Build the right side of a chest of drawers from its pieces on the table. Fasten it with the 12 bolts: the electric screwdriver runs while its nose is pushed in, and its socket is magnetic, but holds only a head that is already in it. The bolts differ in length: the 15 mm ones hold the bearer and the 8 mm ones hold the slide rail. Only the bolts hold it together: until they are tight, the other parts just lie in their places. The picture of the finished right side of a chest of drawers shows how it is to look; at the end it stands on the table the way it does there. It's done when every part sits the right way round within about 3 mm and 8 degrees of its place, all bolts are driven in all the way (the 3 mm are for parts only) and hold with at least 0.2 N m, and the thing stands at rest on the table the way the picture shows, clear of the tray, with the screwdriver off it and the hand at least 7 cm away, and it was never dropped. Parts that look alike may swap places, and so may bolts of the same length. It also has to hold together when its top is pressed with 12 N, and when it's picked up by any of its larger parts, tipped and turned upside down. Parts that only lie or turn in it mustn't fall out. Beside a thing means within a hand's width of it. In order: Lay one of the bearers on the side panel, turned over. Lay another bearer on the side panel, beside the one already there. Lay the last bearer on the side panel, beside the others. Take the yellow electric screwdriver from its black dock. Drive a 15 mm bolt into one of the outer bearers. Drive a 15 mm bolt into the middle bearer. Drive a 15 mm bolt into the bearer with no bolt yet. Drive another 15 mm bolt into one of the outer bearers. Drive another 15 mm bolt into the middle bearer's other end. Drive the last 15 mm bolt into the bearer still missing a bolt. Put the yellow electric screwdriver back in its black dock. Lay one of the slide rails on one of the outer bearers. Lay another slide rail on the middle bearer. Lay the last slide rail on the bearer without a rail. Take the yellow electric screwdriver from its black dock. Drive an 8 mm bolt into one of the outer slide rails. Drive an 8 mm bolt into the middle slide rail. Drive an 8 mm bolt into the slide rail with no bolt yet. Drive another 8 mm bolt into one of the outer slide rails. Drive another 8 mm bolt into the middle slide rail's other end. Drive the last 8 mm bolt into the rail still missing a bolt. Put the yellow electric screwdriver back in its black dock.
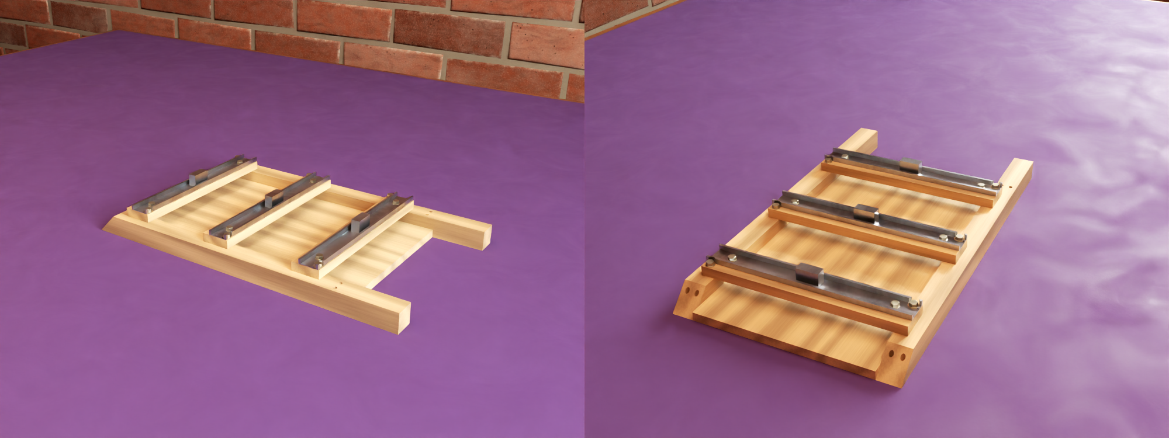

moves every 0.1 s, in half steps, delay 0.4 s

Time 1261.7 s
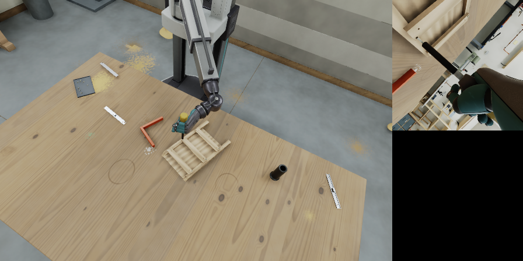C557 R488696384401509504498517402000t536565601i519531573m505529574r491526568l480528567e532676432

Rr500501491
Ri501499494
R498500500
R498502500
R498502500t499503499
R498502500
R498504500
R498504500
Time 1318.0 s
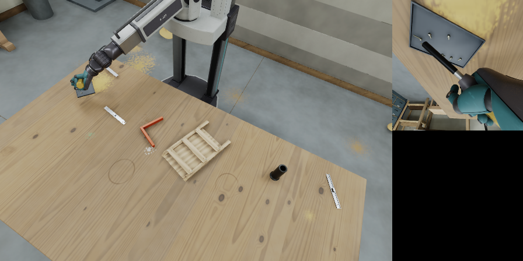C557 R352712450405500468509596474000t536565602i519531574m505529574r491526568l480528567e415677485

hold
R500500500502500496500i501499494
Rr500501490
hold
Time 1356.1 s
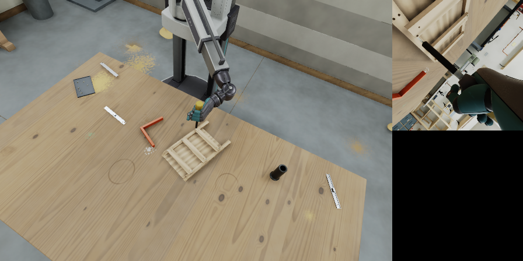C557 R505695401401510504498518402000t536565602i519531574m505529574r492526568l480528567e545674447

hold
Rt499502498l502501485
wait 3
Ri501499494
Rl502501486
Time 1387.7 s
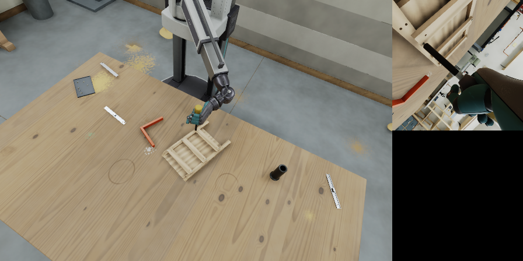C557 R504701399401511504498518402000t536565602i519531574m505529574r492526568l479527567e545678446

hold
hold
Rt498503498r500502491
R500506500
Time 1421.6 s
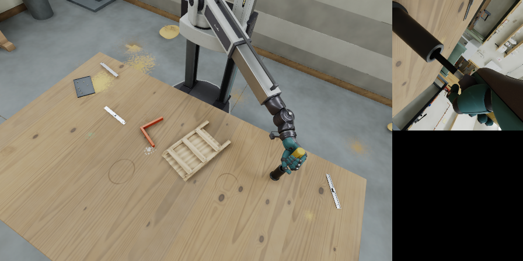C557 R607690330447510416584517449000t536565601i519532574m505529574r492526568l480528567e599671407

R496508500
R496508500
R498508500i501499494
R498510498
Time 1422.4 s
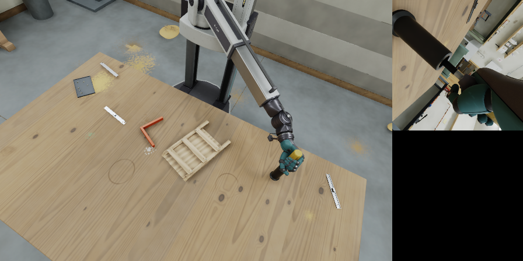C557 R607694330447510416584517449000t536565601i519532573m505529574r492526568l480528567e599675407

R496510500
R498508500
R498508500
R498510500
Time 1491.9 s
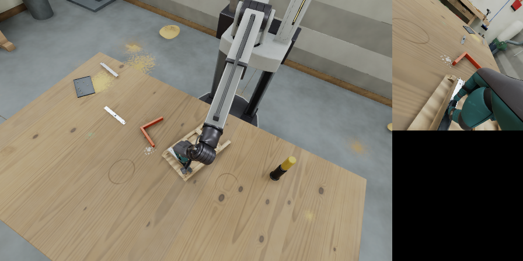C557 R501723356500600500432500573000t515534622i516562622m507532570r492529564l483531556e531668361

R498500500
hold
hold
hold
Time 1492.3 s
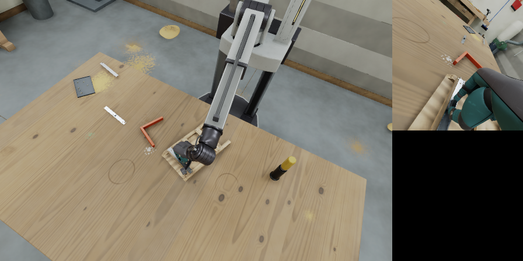C557 R501724356500600500432500573000t515534622i516562622m507532570r492529564l483531556e531669361

hold
hold
hold
hold
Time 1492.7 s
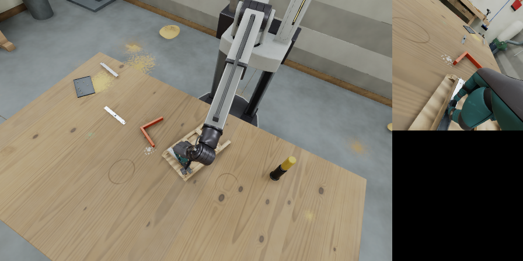C557 R501724356500600500432500573000t515534622i516562622m507532570r492529564l483531556e531669361

hold
hold
hold
hold
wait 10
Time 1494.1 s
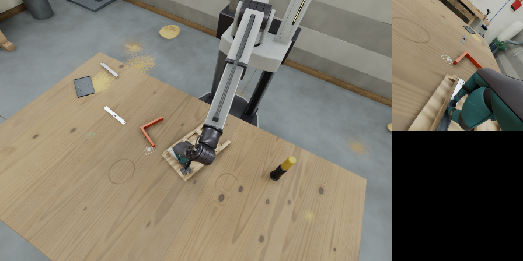C557 R501724356500600500432500573000t515534622i516562622m507532570r492529564l483531556e531669361

hold
hold
hold
hold
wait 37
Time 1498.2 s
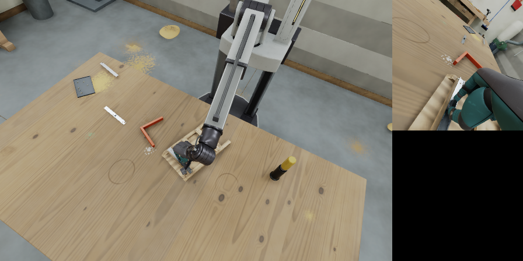C557 R501724356500600500432500573000t515534622i516562622m507532570r492529564l483531556e531669361

hold
hold
hold
Ri502488497
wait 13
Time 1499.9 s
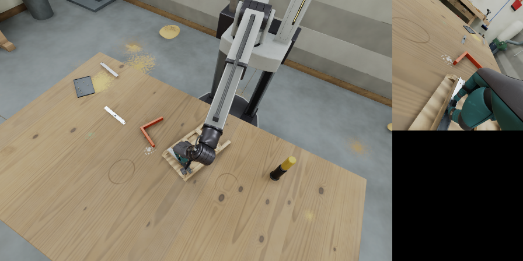C557 R501724356500600500432500573000t515534622i516562622m507532570r492529564l483531556e531669361

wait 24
Rt502511496
hold
hold
hold
hold
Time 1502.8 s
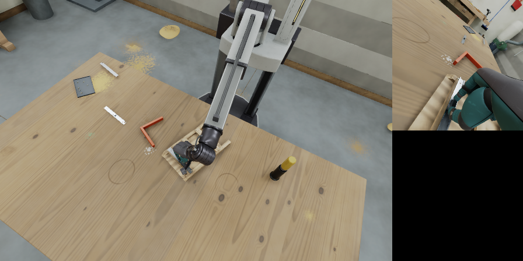C557 R501724356500600500432500573000t515534622i516562622m507532570r492529564l483531556e531669361

hold
hold
R500498500
hold
R500496500
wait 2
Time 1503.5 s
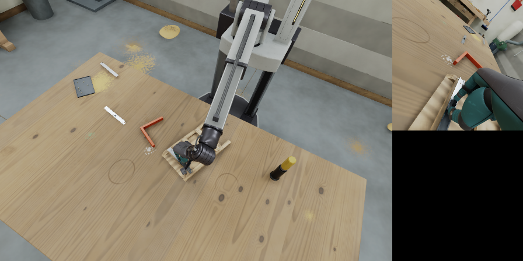C557 R501724356500600500432500573000t516534622i516562622m507532570r492529564l483531556e531669361

hold
R498498500
R498496500
hold
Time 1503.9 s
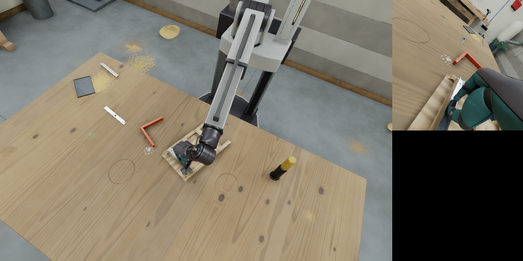C557 R501724356500600500432500573000t516534622i516562622m507532570r492529564l483531556e531668361

R498496500
hold
hold
hold
hold
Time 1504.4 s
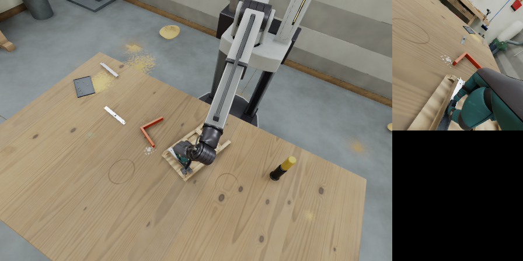C557 R501723356500600500432500573000t516534622i516562622m507532570r492529564l483531556e531668361

hold
hold
hold
hold
Rt501511496
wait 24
Rt500511496
hold
hold
hold
Rt502511497
hold
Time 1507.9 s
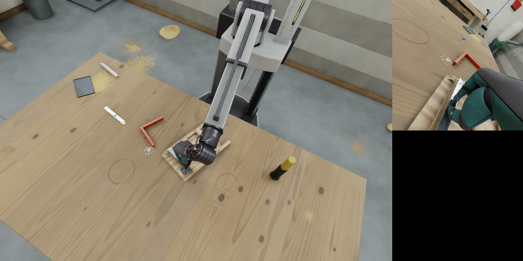C557 R501723356500600500432500573000t515534622i516562622m507532570r492529564l483531556e531668361

hold
hold
Rt501512496
hold
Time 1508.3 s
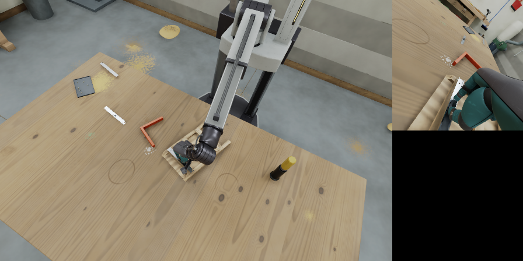C557 R501723356500600500432500573000t515534622i516562622m507532570r492529564l483531556e531668361

hold
hold
hold
hold
Rt502512496
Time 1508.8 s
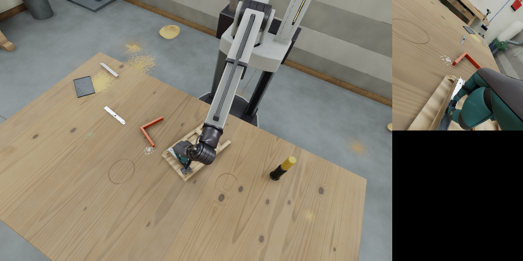C557 R501723356500600500432500573000t515534622i516562622m507532570r492529564l483531556e531668361

hold
hold
hold
hold
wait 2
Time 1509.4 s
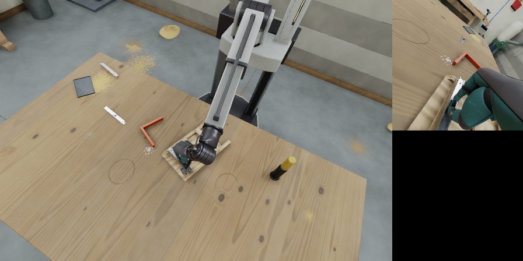C557 R501723356500600500432500573000t516534622i516562622m507532570r492529564l483531556e531668361

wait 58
R498500500500502498500
R498500502500504494500i501489497
R498502502500504494500
R498504502t502513495
R498504502
R498504502
R498506500t501512496
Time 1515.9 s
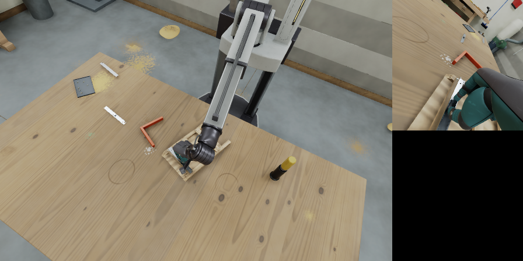C557 R501723356503600500433502574000t516534622i516562622m507532570r492529564l483531556e530667361

R498506500i502488497
hold
R498500500t501511496
hold
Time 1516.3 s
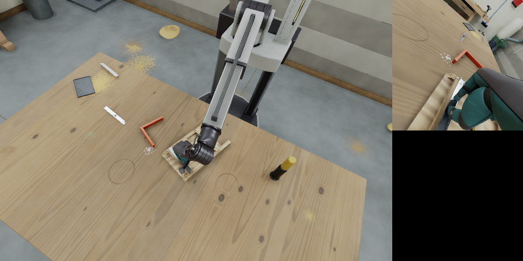C557 R501724356503600500433502574000t516535622i516562622m507532570r492529564l483531556e530668361

hold
hold
Rt501512496
hold
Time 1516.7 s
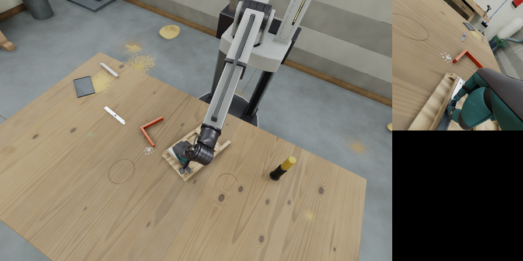C557 R501724356503600500433502574000t516534622i516562622m507532570r492529564l483531556e529669361

hold
hold
hold
hold
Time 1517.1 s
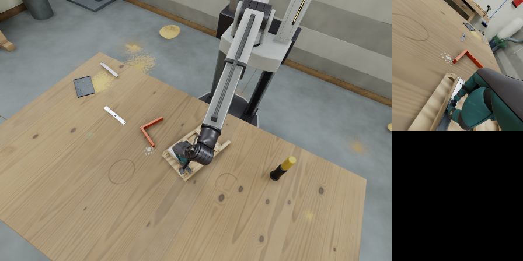C557 R501724356503600500433502574000t516534622i516562622m507532570r492529564l483531556e529669361

hold
hold
hold
hold
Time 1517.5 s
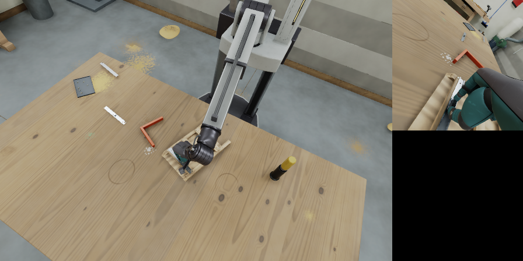C557 R501724356503600500433502574000t516534622i516562622m507532570r492529564l483531556e529669361

hold
hold
hold
hold
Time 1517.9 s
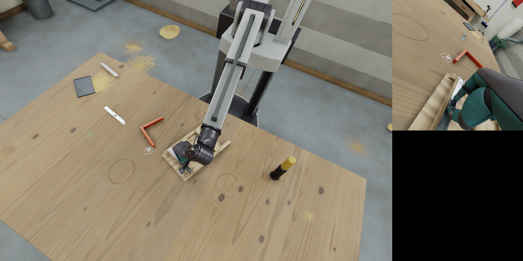C557 R501724356503600500433502574000t516534622i516562622m507532570r492529563l483531557e529669361

hold
hold
hold
Rt500512496
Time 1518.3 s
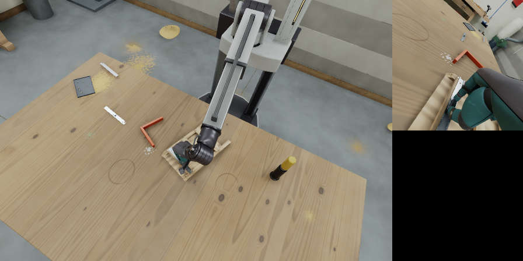C557 R501724356503600500433502574000t516534622i516562622m507532570r492529563l483531557e529669361

hold
hold
hold
hold
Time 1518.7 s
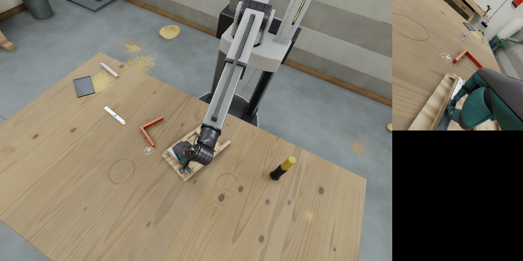C557 R501724356503600500433502574000t516534622i516562622m507532570r492529563l483531557e529669361

hold
hold
hold
hold
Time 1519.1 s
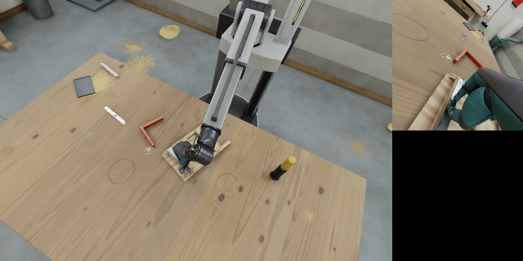C557 R501724356503600500433502574000t516534622i516562622m507532570r492529563l483531557e529669361

hold
hold
hold
hold
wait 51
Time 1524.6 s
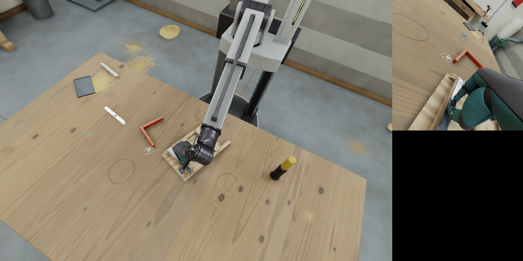C557 R501724356503600500433502574000t516534622i516562622m507532570r492529563l483531557e529669361

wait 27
R500500502
hold
hold
Rt499509497i501491498
Rt500503499i500497499
Rt500499500i500501500
hold
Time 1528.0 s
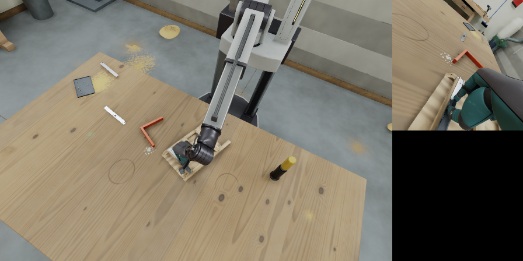C557 R501724356503600500433502574000t516534622i516562622m507532570r492529563l483531557e530669361

Rt500499500i500501500
Rt500499500i500501500
Rt499497500i500503500
Rt499491500i500509501m500501505r500500503l500499503
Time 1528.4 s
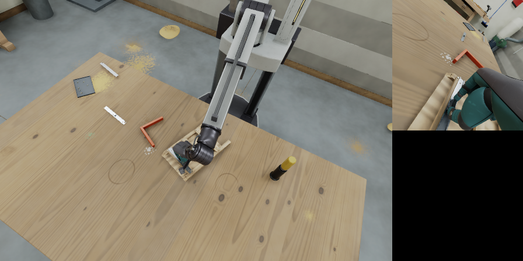C557 R501724356503600500433502574000t516533622i516564622m507532570r492529563l483531557e530669361

Rt498484499i499515501m500502509r500501507l499500505
Rt498483499m500503510r500500505l499501510
Rt498487499m500503509r500502509l499501510
Rt498492499i499504499m499502508r500501505l500500506
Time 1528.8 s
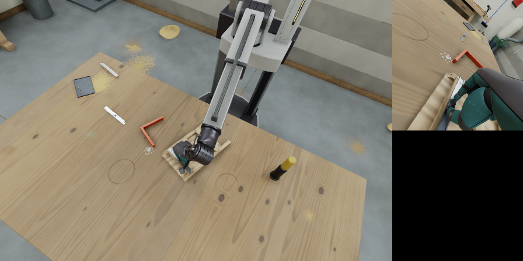C557 R501724356503600500433502574005t516530622i516567622m507532570r492529564l483531557e530669361

Rt499498500m499502507r499502507l500501505
Rt499500501i500499500
Rt499505501i500496500
Rt500508499i501486499m500499500
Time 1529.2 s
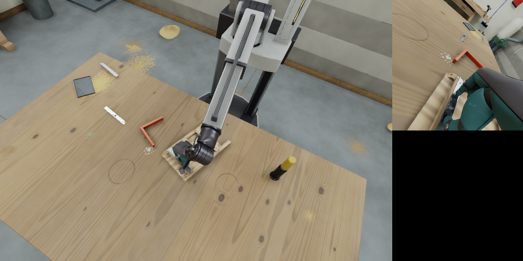C557 R501724356503600500433502574028t516514621i515579623m507535583r492530573l482531568e530669361

Rt501527493i503467493m501498496r500499497l501500497
Rt504541483i507454482r500499496l501499496
Rt503533487i505468487m500498496r500499496l502499496
Rt498487504i498520503m500501503r500501503l500501502
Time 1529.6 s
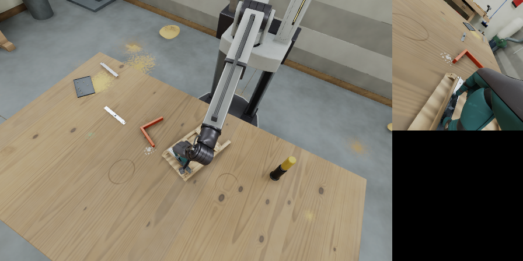C557 R501724356503600500433502574024t516517622i516575623m506536587r491531577l482532570e530669361

Rt498484504i498524502m500501503r500501503l499501502
R498494500t498481504i498525502m500502504r500501503l499501502
R498476500t498485502i499516499l500500502
R498460500t500494501i500499500
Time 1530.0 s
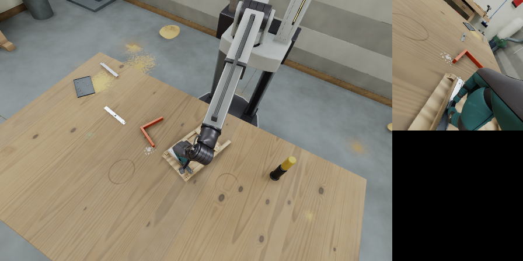C557 R501724356503600500433502574000t516532619i517560621m506534583r491530575l483531567e530668361

R498470500t500503499i500493500
R498488500t501506499
Ri500496500
Rt500503500
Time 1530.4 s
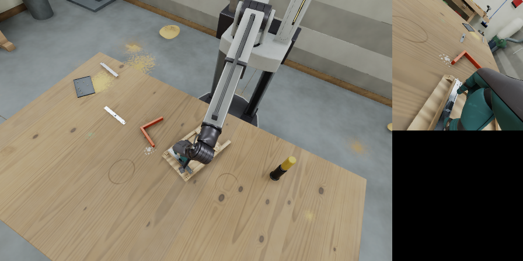C557 R501720356503600500433502574032t514513623i515583623m507536587r491531578l482532570e530664361

hold
Rt500501500
hold
hold
hold
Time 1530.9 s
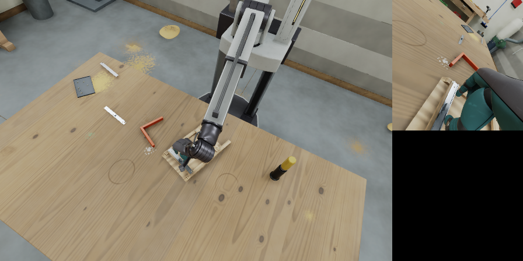C557 R501718356503600500433502574022t515519622i515576623m507536587r491531578l482532570e530663361

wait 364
R496500502t500501500i500495500
R477494515t500504500
R452488531500498500500t501508499i501489499m500500499r500500499
R435486548500496500500t501518496i502482497m500498496r500499496l501499497
R427486556502496502500t500501500i500501500m499500500r500499500l500500501
R421488559502496502500m500500501r500500501
R415490555500496502500m500501502l500501502
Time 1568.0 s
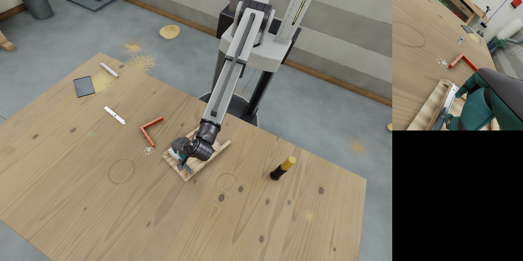C557 R497717360503600500433502574015t515523622i515570623m507536587r491531578l482532570e526662364

R409492558500496502500
R410494564500496502500
R412496565500496502500
R412496565502496502500
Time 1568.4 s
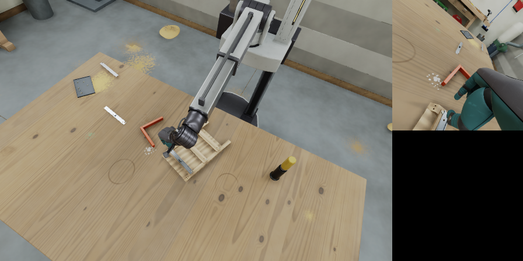C557 R480714371502600501431501572013t515525622i515570623m506536587r491531578l482532570e513660375

R414498565502496504500
R414500565500496504500
R414504565500494502500
R414508561
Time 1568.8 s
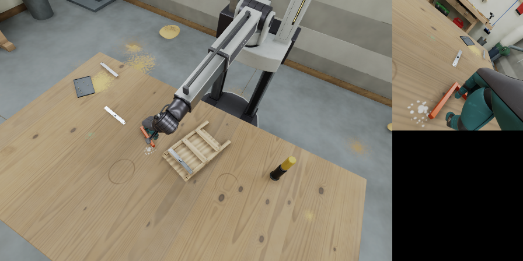C557 R462713385502600501428500570014t515524622i515571623m506536587r491531578l482532570e497659387

R413510559502496504500
R413510559502496504500
R418512561500496502500
R419514561500496502500
